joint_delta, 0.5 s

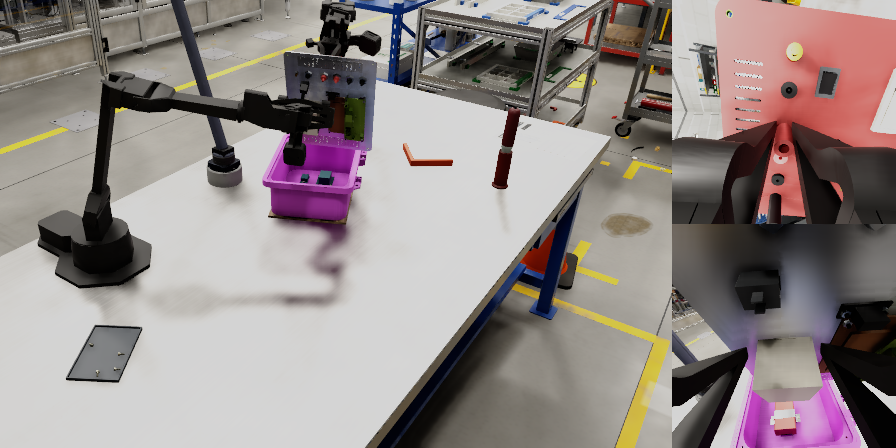R joints 35 14 85 78 79 85, 325 -45 312, -42 88 -23, 91 42 -3, 66. L joints 56 8 70 14 35 80, 361 -29 401, 39 -84 -38, -24 31 -92, 14. Camera 1162 -1195 852, -47 72 -52, 83 56 3

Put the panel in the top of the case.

R441488497493555499500 L528491521438604553490
